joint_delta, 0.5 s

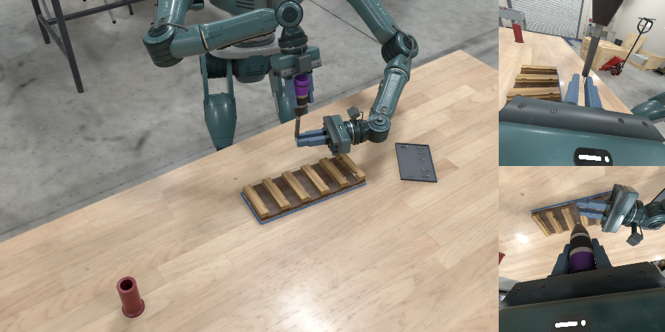R joints 84 18 -73 102 -115 96 -117, 486 1 230, 38 11 -92, -26 96 0, 36. L joints 47 32 -67 72 -32 58 -102, 483 9 98, -8 -99 -8, -100 8 -1, 12. Torso joints 355. Base. Camera 1403 -338 949, -70 16 -70, 22 98 1

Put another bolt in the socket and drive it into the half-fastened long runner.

R507497502497502504499464 L498506503500503508498501 B500500500
